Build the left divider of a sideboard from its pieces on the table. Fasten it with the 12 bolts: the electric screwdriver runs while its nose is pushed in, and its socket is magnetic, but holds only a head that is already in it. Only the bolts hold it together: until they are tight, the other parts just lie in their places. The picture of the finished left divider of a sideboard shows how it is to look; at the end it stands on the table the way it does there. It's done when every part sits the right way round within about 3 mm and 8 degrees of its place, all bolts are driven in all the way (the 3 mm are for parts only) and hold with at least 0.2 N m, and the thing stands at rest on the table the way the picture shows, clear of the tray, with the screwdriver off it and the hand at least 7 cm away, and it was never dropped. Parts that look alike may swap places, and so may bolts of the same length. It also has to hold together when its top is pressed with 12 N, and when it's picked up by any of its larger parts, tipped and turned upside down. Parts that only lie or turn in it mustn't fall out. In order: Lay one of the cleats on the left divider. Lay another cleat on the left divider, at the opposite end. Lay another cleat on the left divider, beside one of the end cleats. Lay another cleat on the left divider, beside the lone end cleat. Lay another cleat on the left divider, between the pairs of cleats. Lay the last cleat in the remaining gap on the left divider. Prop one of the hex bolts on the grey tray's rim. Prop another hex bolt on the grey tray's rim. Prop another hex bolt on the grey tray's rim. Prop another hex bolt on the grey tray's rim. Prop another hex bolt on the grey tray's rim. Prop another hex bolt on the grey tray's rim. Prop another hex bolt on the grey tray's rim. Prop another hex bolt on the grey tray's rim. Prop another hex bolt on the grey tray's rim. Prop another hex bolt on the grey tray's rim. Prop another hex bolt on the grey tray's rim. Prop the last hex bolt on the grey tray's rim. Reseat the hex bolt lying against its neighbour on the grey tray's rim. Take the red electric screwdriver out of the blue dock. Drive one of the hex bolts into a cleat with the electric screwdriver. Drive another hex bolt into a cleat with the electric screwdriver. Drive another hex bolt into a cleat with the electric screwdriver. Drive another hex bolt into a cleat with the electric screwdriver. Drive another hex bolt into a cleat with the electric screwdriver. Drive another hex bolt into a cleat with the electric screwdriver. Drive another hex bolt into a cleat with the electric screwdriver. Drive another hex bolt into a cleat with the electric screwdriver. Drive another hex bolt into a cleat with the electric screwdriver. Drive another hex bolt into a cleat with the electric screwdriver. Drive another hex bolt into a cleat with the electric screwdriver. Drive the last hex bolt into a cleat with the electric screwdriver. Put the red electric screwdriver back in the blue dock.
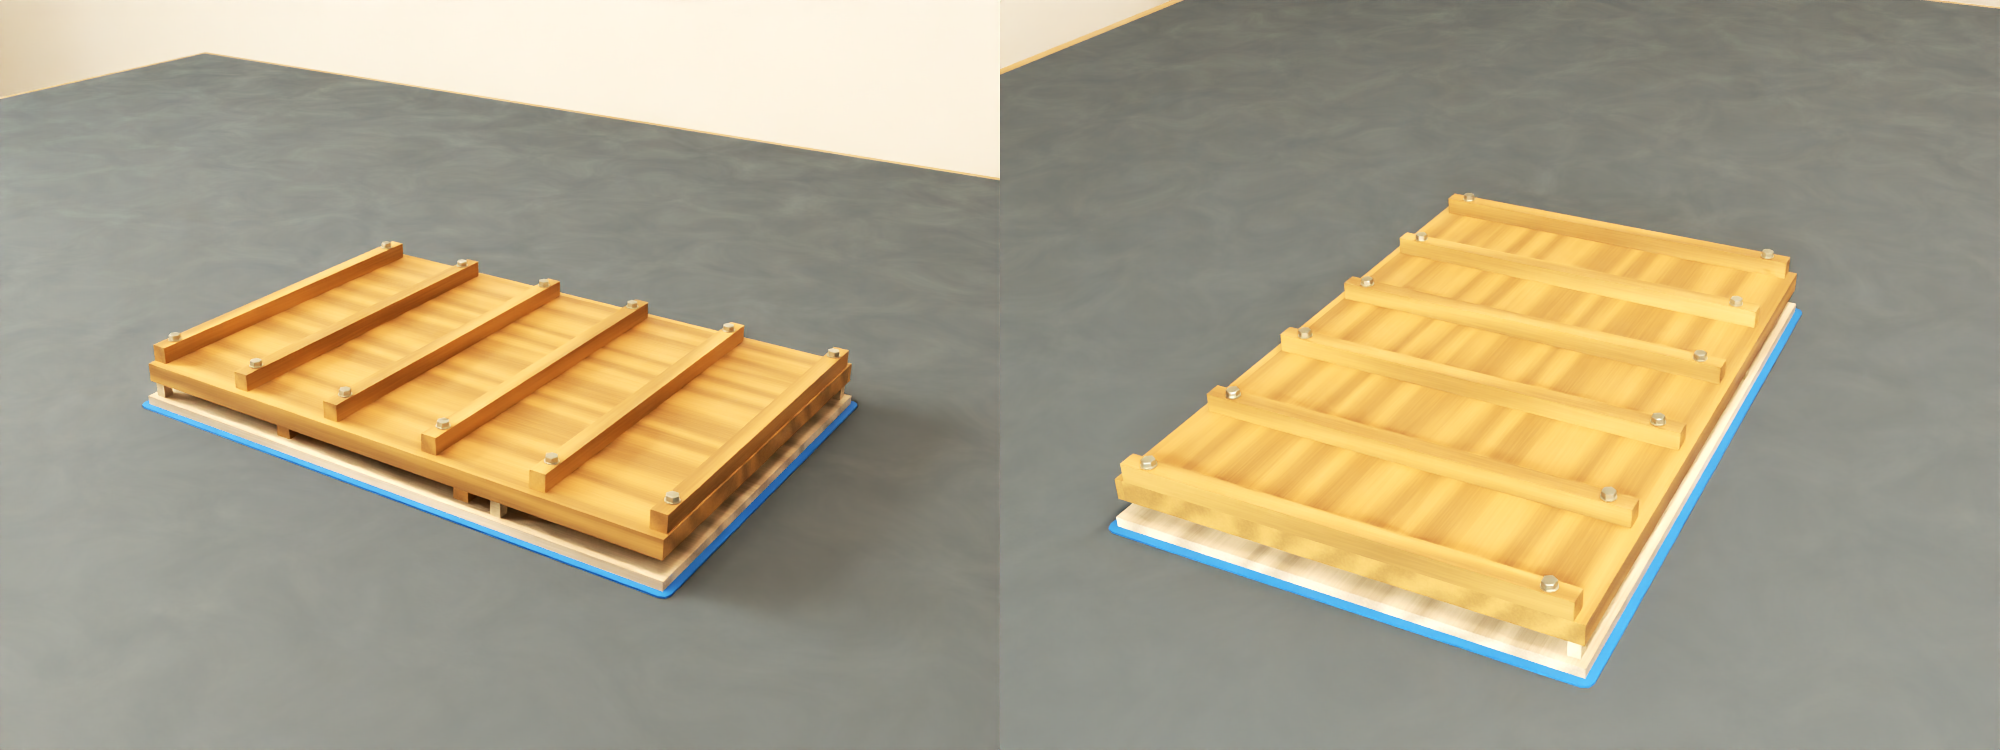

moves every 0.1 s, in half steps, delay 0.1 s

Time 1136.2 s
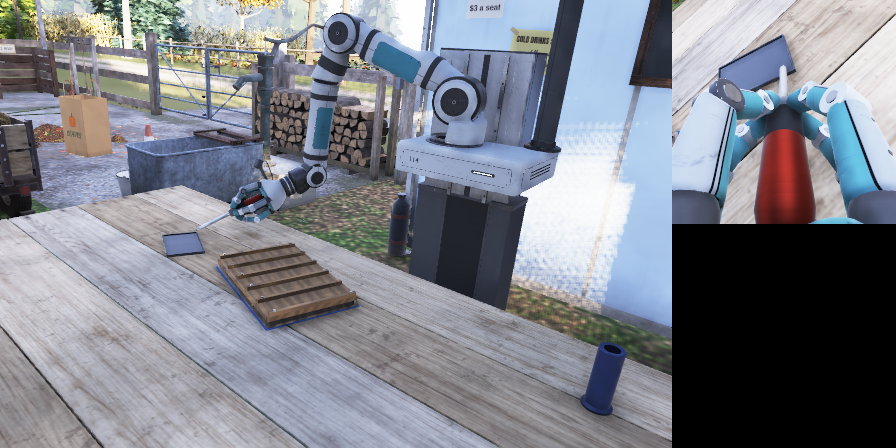C520 R436617583415540467530590532019t500481645i517494645m510514645r490513645l484494645e509492594

R504478501t502523484r516476479l527506482
R504488499t502524484
R502496499t502524484
Rt502523484
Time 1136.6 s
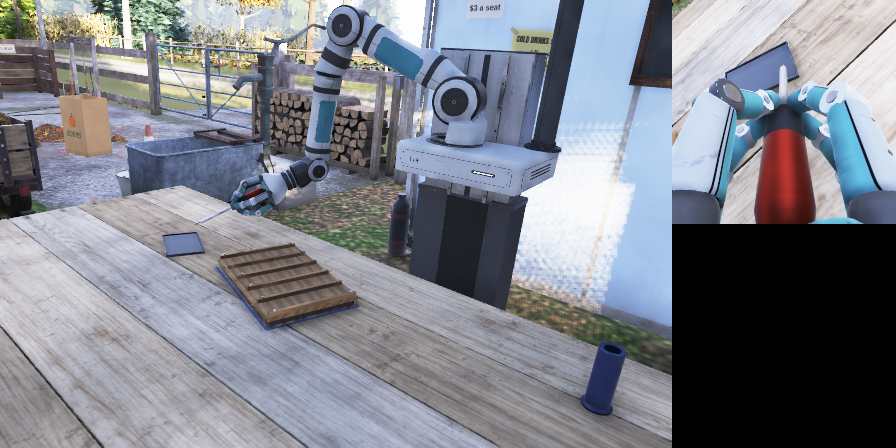C520 R437612583415540467530590532019t500481645i517494645m510514645r490513645l484494645e511488594

Rt502523485i469506477
Rt502523485r515476479l526506482
Rt502523484
Rt502523485
Rt502523485m486479483l526506483
Rt502523484
Rt502523485
Rt502523485
Rt502523485
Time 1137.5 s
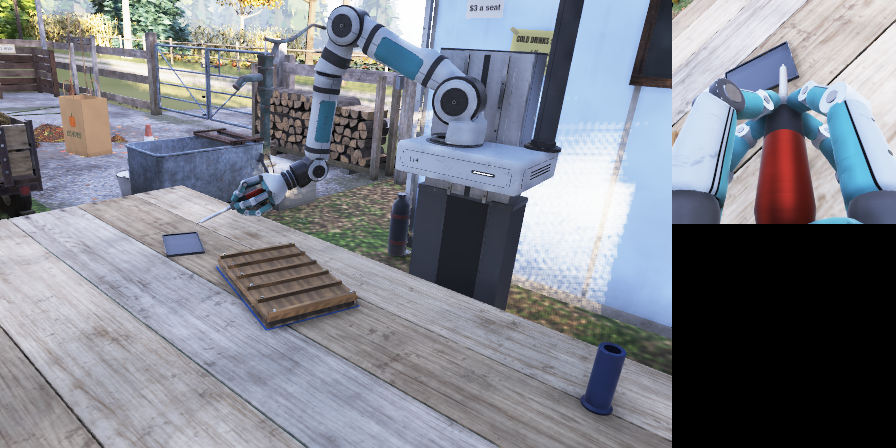C520 R437612583415540467530590532019t500481645i517494645m510514645r490513645l484494645e511488594

Rt502523484
Rt502523485
Rt502523485
Rt502523485
Rt502523484
Rt502523485
R502496499t502523485
R509476497497496497500t502523485
R521452493491492492500t502523485
R534450482484486484500t502523485
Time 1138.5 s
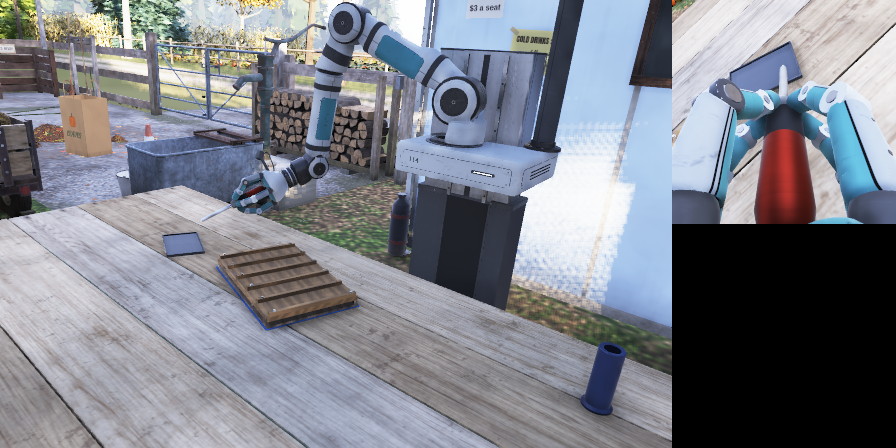C520 R438609583416541464531590531019t500481645i517494645m511514645r490513645l484494645e512486594

R548464469479480475500t502523485
R552476461479478469500t502523485
R550480460485476467500t502523485
R548478454490474465500t502523485
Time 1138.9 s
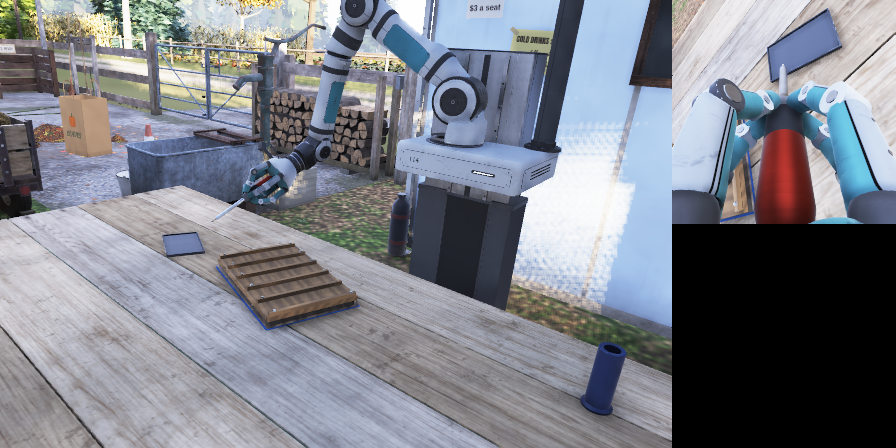C520 R447602577428548449542588524019t500481645i517494645m511514645r490513645l484494645e519476593

R546478450497472465500t502523485
R545476445504470467500t502523485
R539472440508470468500t502523485
R537470435515468470500t502523485
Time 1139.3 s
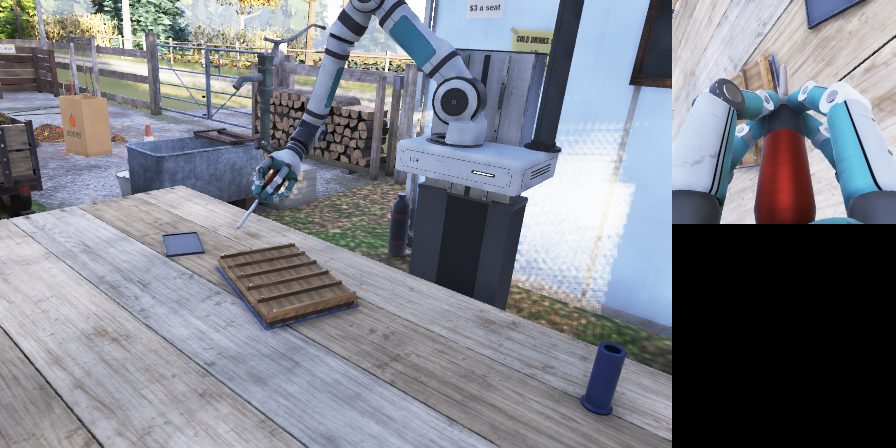C520 R457598566454561436557576531019t500481645i517494645m511514645r490513645l484494645e524467587

R537470430520466472500t502523485
R539470423526466476500t502523485
R541472416531464479500t502523485
R546474411535462484500t502523485
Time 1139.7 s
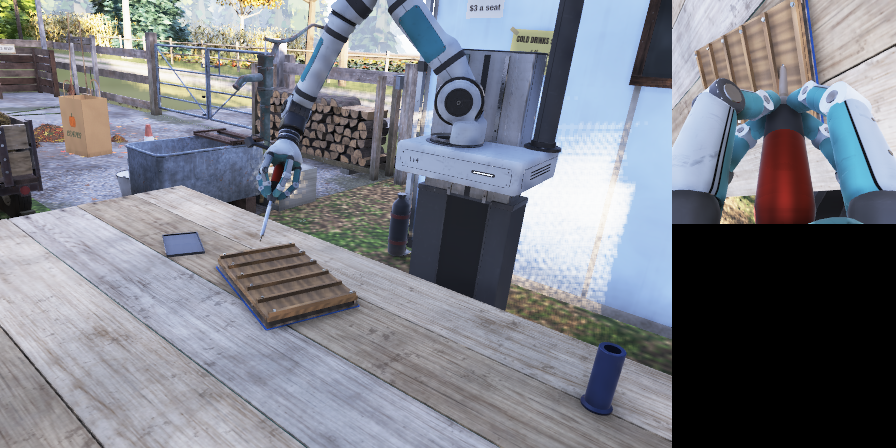C520 R467592549487579440560554559019t500481645i517494645m511514645r490513645l484494645e529459574

R547476408534462488500t502523484
R551478407534464495500t502523484
R554480405534464499500t502523485
R559482408530464502500t502523484i469507476m485479482
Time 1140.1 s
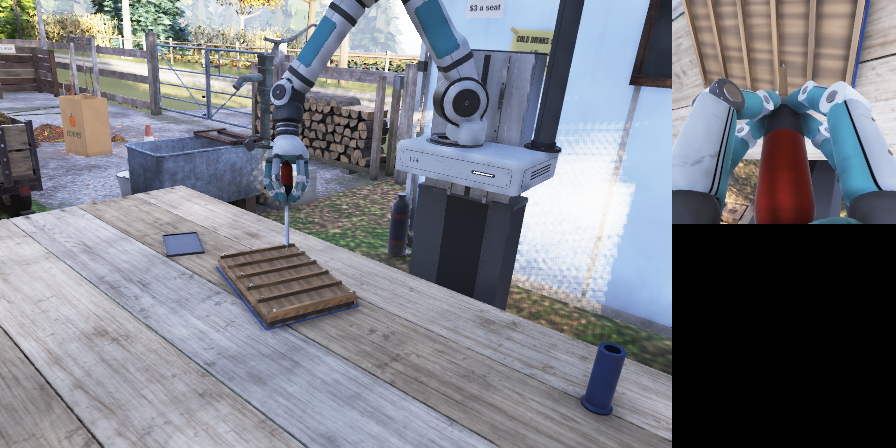C520 R479588529506593463543531585019t500481645i517494645m511514645r490513645l484494645e537452558

R563484411528464507500t502523484
R568488415527464510500t502523484
R573490416523464511500t502524484
R577492421520464514500t502524484i468507476
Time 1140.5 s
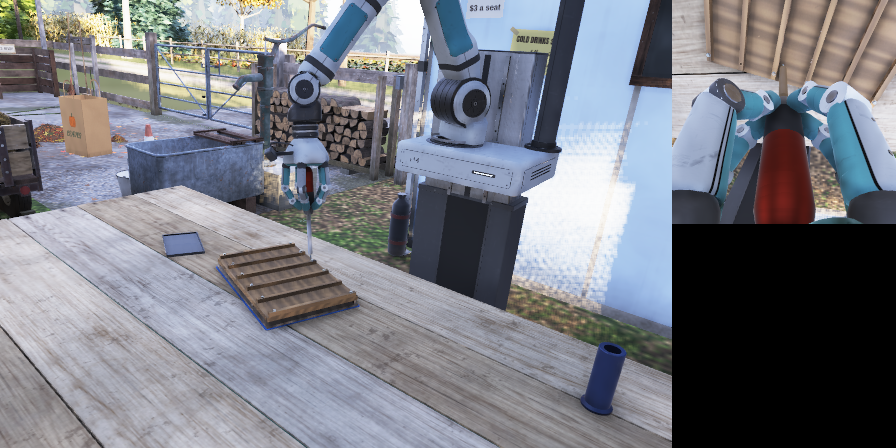C520 R493586510508599486516512598019t500481645i517494645m510514645r490513645l484494645e548447546

R575494428518464515500t502523485
R560502446512472511500t502523485
R541510465508482506500t502523485i469507476
R523510481504490501500t502523485
